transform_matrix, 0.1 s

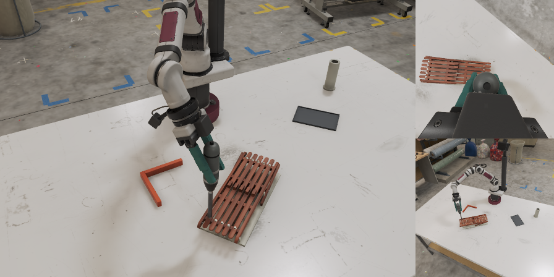R 489 -179 211, 38 27 -88, 60 -80 1, 35. Camera 1057 -483 827, -69 35 -63, 45 89 0
matrix: 0.708 0.595 0.379 0.489 0.530 -0.803 0.271 -0.179 0.466 0.009 -0.885 0.211; gripper: 0.035

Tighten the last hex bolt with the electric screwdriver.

matrix: 0.708 0.595 0.380 0.489 0.532 -0.803 0.267 -0.180 0.464 0.013 -0.886 0.208; gripper: 0.025
